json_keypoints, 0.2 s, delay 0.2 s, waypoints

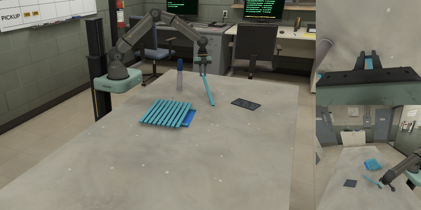R 612 178 95, 14 -25 -96, 86 50 0, 18. Base. Camera 1150 -1594 725, -40 81 -42, 90 44 -2
{"arm": {"points": [594.6, 207.9, 210.5, 595.7, 169.0, 95.5, 628.1, 188.0, 95.5]}, "base": [0.0, 0.0, 0.000]}

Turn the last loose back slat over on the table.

{"arm": {"points": [603.0, 193.6, 153.6, 592.5, 178.6, 33.8, 621.3, 195.5, 33.8]}, "base": [0.0, -0.3, 0.000]}
